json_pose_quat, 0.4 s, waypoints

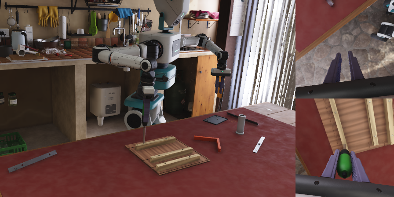R 156 -588 166, 0 -1 -100, 44 -90 1, 30. L 411 281 113, 0 0 -100, -90 -43 0, 20. Base. Camera 589 -1949 702, -29 91 -29, 95 31 5
{"right": {"position": [0.156, -0.588, 0.166], "rotation": [0.003, 0.974, 0.226, -0.003], "gripper": 0.030}, "left": {"position": [0.411, 0.281, 0.113], "rotation": [0.001, -0.845, 0.535, 0.000], "gripper": 0.020}, "base": [0.000, 0.000, 0.000]}

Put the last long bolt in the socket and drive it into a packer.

{"right": {"position": [0.156, -0.588, 0.161], "rotation": [0.003, 0.974, 0.226, -0.002], "gripper": 0.000}, "base": [-0.001, 0.000, 0.001]}
